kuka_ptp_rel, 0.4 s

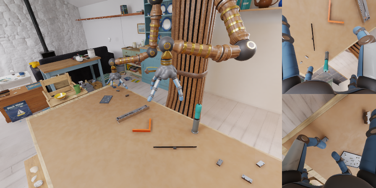R joints 63 1 -19 85 0 -86 -56, 407 -560 66, -1 0 -100, 98 20 0, 32, tips 0 -26 163, 146 0 158, 0 26 163, -146 0 158. L joints 64 44 -98 114 44 -102 138, 549 211 319, 1 0 -100, 0 -100 0, 195, tips 0 110 179, 146 0 158, 0 -110 179, -146 0 158. Torso joints 653. Base. Camera 1161 658 737, -59 -65 -49, -71 70 -7

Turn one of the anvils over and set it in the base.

R: PTP_REL {A1 0.46, A2 0.69, A3 0.99, A4 -4.02, A5 0.06, A6 3.80, A7 -1.00}
R: GRIP(32.0)
